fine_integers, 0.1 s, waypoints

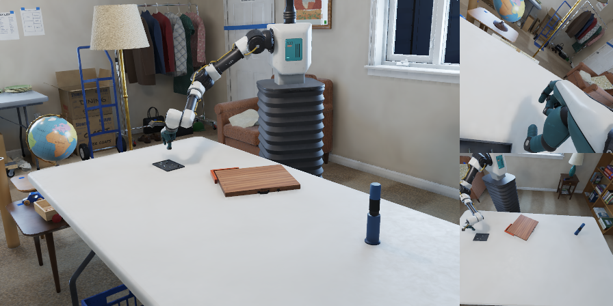R 94 -670 54, -12 -3 -99, -96 -26 12, 29, tips 16 17 107, 16 77 108, 6 44 74, -10 40 66, -21 39 59. Base. Camera 2347 -584 692, -95 10 -29, 12 99 -4
9441,-66981,5385,24130,-18495,-1157,2860,1610,1678,10680,1636,7725,10762,635,4352,7399,-1001,4014,6621,-2149,3897,5950,0,0,0

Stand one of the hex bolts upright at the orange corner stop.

9640,-67004,5385,24044,-18595,-1165,2802,1623,1685,10677,1639,7720,10767,636,4342,7290,-1022,4004,6534,-2138,3945,5880,-13,-8,0
